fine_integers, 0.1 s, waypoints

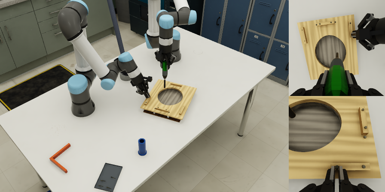R 311 -97 79, 45 18 -88, 38 -93 0, 6. L 374 2 280, 1 -2 -100, -97 -25 -1, 30. Camera 1286 -1002 1202, -56 51 -65, 69 72 -3
31145,-9714,7907,-28999,-5685,-7491,614,37353,167,28027,24832,-19143,284,3020

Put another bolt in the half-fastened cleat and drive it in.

31146,-9715,7707,-28982,-5702,-7449,2032,37377,166,28083,24949,-19099,166,1839
